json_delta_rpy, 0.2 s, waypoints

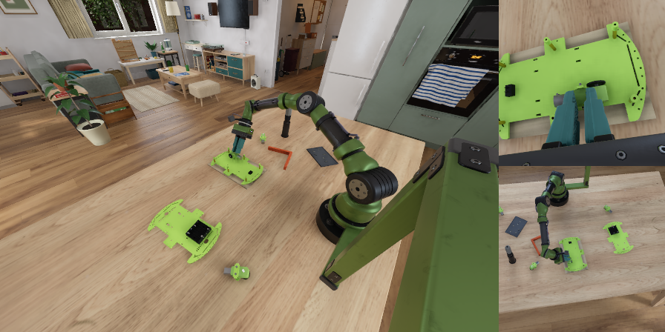R 532 -3 57, -13 61 -78, 99 7 -12, 13. Camera 37 439 553, 50 -54 -67, -73 -68 0

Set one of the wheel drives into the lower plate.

{"arm": {"position": {"x": -2.0, "y": -0.5, "z": -2.8}, "rotation": {"roll": 0.1, "pitch": -5.0, "yaw": 0.1}, "grip": 0.00}}
